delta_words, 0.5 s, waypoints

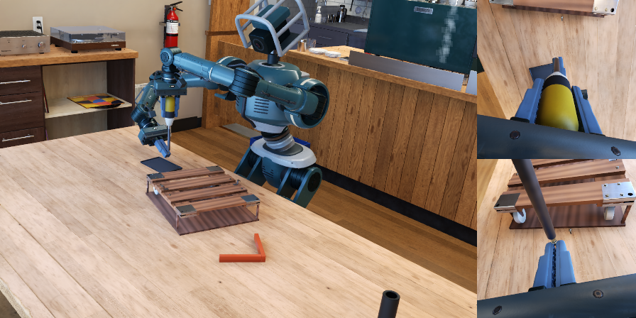R -213 706 1830, 58 51 -63, -74 0 -68, 2. L -206 547 1823, 0 100 1, -94 1 -35, 35. Base. Camera 803, 3 36 93, 100 -8 0

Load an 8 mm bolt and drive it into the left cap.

R up 1 close 2 L left 1 down 3 tipaway 0 close 35 B500500500
